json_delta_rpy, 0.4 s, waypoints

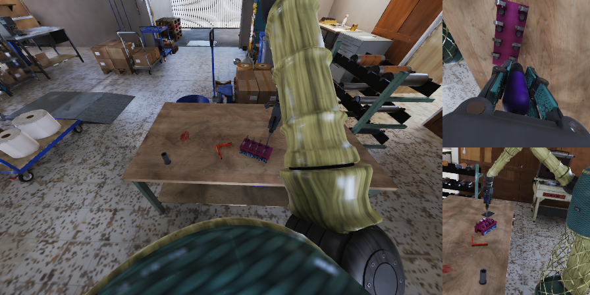R 638 -674 1027, 1 1 -100, 50 -86 0, 29. Base. Head -27 47. Camera 122 -37 1618, 61 -31 -73, -45 -89 0

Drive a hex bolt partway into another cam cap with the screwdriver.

{"arm": {"position": {"x": 0.3, "y": -0.9, "z": -1.7}, "rotation": {"roll": -0.4, "pitch": 0.3, "yaw": -7.0}, "grip": 0.13}}
